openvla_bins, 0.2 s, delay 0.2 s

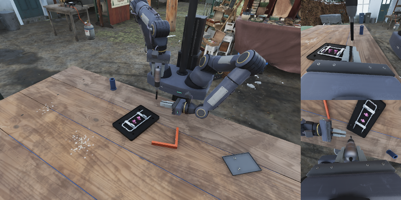R 39 -137 853, -2 78 63, -99 -12 12, 34. L 73 20 949, -90 -17 40, 43 -46 78, 9. Base. Camera 1474, 2 -78 -63

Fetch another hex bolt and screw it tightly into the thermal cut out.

106 141 124 128 128 128 0 153 148 110 82 146 127 25 128 128 128
